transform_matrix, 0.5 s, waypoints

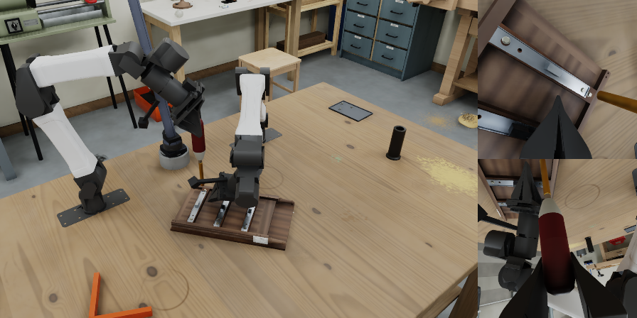R 228 -28 242, 38 60 -70, -85 53 0, 35. L 273 -30 34, -48 -13 -86, -80 47 38, 0. Camera 1027 -464 782, -67 47 -58, 59 81 -2
right matrix: -0.373 -0.847 0.379 0.228 -0.598 0.531 0.600 -0.028 -0.709 -0.003 -0.705 0.242; gripper: 0.035
left matrix: -0.353 -0.801 -0.484 0.273 -0.875 0.465 -0.132 -0.030 0.331 0.377 -0.865 0.034; gripper: 0.000

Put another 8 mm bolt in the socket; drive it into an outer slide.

right matrix: -0.371 -0.848 0.379 0.228 -0.598 0.530 0.601 -0.028 -0.711 -0.004 -0.704 0.242; gripper: 0.030
left matrix: -0.354 -0.801 -0.483 0.273 -0.875 0.466 -0.131 -0.030 0.331 0.377 -0.865 0.034
